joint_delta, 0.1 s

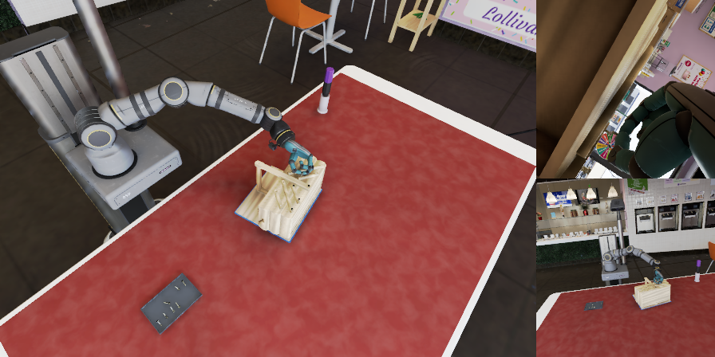R joints -72 72 -46 53 -41 43 25, 590 360 170, 60 -72 -34, 76 64 0, 0, tips 15 34 89, 16 45 91, 6 37 58. Torso joints 514. Base. Camera 921 -177 946, -41 46 -79, 74 67 1

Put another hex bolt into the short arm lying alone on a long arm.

R500504500500500499504501t500501500i500499499m500500500 B500500500
